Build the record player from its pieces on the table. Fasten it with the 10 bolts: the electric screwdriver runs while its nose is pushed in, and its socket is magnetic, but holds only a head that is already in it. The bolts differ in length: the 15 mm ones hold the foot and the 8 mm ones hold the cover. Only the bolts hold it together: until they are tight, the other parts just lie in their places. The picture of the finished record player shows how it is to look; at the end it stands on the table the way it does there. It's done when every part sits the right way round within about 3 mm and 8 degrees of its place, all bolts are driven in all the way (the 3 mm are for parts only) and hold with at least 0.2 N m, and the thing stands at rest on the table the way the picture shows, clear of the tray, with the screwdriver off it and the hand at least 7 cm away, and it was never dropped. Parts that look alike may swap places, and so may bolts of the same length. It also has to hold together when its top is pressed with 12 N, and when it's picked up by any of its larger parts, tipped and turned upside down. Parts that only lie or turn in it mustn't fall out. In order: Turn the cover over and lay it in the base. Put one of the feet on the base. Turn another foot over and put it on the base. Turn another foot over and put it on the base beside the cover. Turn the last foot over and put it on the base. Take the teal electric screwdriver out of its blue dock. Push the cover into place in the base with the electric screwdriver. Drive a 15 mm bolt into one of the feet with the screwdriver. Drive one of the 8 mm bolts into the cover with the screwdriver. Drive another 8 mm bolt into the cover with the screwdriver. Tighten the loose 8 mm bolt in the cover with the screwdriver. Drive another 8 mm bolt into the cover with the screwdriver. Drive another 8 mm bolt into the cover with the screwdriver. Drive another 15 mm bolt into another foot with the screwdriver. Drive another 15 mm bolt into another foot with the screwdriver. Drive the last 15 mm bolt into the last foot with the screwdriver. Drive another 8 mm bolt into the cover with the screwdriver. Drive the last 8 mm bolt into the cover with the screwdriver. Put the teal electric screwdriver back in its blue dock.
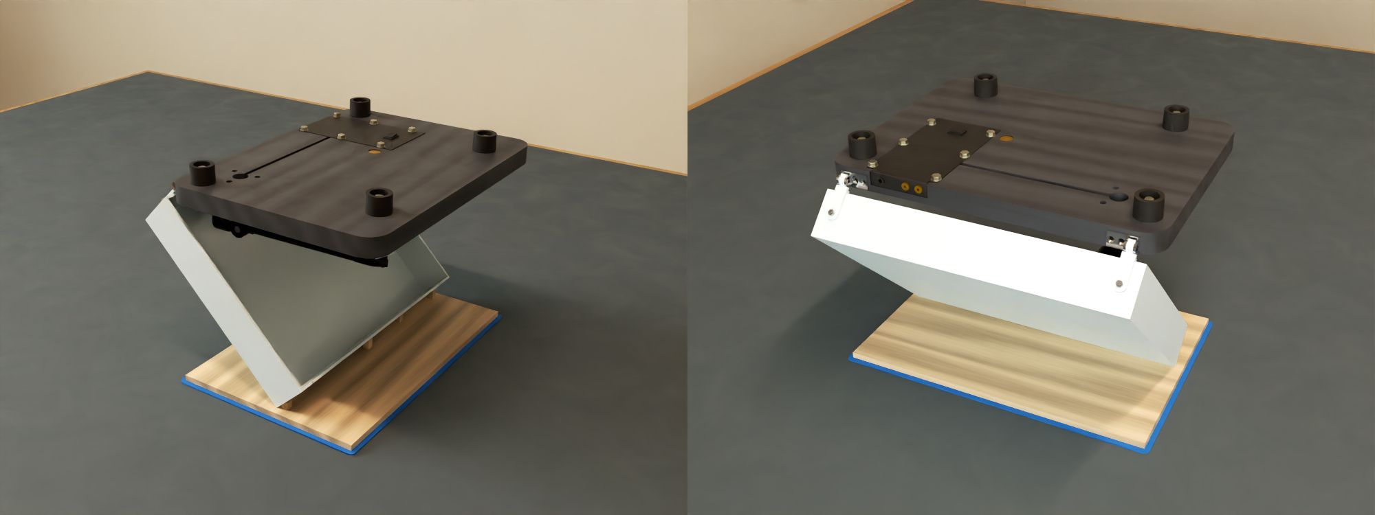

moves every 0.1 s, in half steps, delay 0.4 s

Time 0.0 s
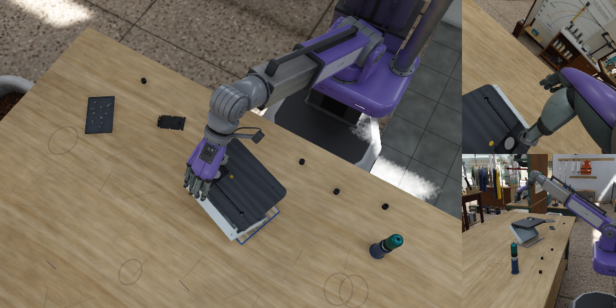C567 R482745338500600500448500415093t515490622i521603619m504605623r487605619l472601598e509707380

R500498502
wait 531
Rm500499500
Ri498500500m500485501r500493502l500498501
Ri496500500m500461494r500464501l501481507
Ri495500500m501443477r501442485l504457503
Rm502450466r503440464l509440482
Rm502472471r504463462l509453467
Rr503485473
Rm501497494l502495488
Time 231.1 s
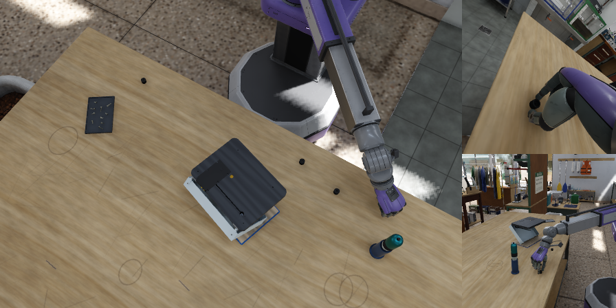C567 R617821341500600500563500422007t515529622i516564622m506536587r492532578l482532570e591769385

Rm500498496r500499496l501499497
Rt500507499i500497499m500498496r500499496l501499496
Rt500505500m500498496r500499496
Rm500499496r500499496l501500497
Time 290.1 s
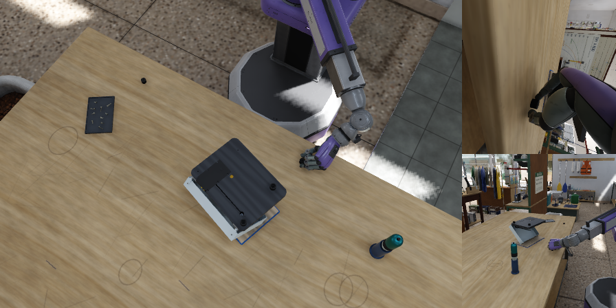C567 R554822381423562515481500402006t515529622i516563622m506537587r491531578l482532570e589782425

Rm501498496r500499496
Rm500498496r500499496l501499497
Rm500499496r500499496l501500498
Rt500503500i500497500l501500498
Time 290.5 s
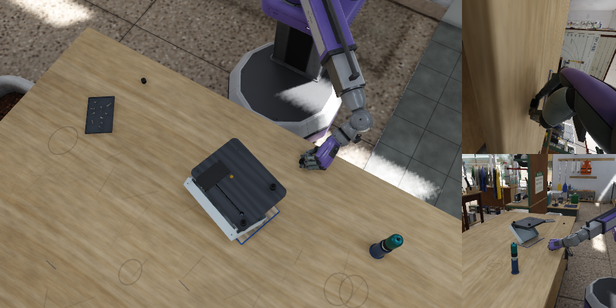C567 R554822381423562515481500402004t515532622i515565623m506536586r491531578l482532570e589782425

Rm500500497r500500497
hold
Rt500504499i500496499
R498496500t500505499i500495499
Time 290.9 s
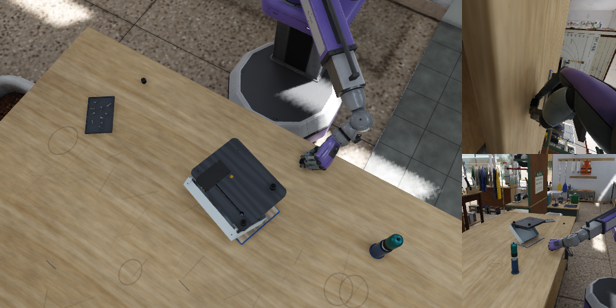C567 R554822381423562515481500402000t515534621i516564622m506534581r491530573l483531565e589782425

R499492502500500498500
R497488503498500490500
R495486503497500482500
R492488502495500472500
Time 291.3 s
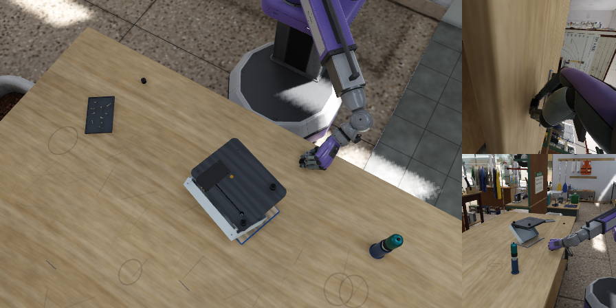C567 R554822381423562515481500402000t515534622i516564622m506534578r492530571l483531564e589782425

R492492502493500467500
R492492502492500461500
R494494501492500461500
R494494501492500461500t501505498
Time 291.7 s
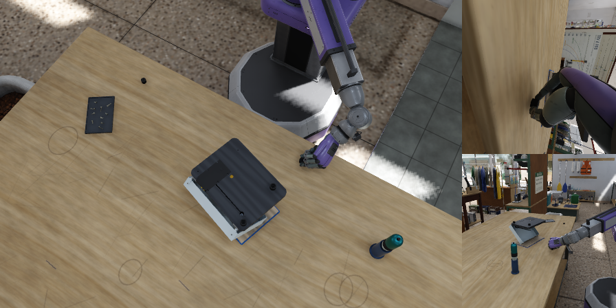C567 R554820381428568514481500402000t515534622i516564622m506534578r492530571l483531564e586779426

R492494502492500461500
R491494504492500461500
R492494502492500461500
R492496502492500461500i501496499
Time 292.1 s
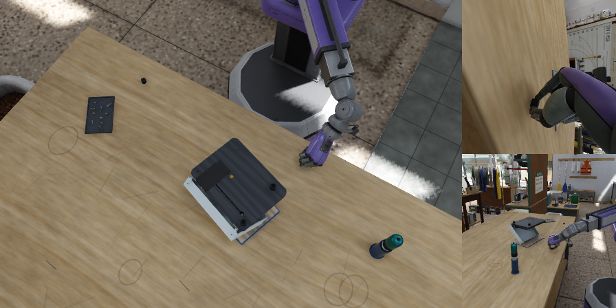C567 R553820381448585511480500402000t515534622i516564622m506534578r492530571l483531564e578772428

R490496502492500461500
R490498502492500461500
R492498502493500458500
R492500502493502458500
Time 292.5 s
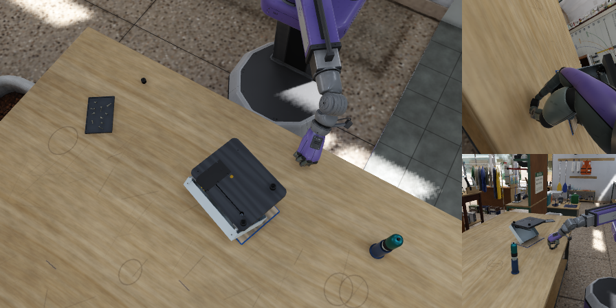C567 R553820381473596506480500402000t515534622i515564622m506534578r492530571l483531564e567768431

R492500502494502460500
R490502502496502460500
R490502502496502460500t501504499
R490502502496502460500
